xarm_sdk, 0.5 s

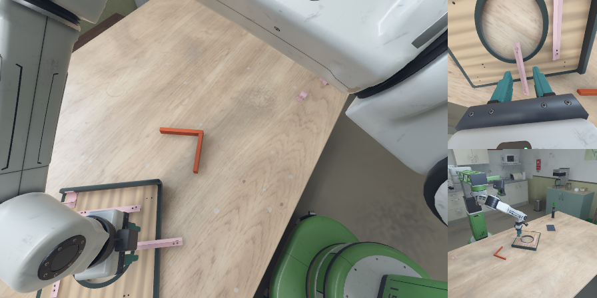R 644 238 73, 0 -1 -100, 62 -78 0, 43. Base. Head -57 63. Camera 476 142 528, 24 -38 -89, -84 -54 0
arm.set_servo_cartesian([643.5, 238.1, 73.2, 179.8, 0.4, 38.5])
arm.set_gripper_position(391)
base.move(0.0, 0.0, 0.0)
head.move(-57.3, 63.3)

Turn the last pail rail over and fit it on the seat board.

arm.set_servo_cartesian([628.4, 224.6, 42.5, 179.9, 0.3, 38.5])
arm.set_gripper_position(328)
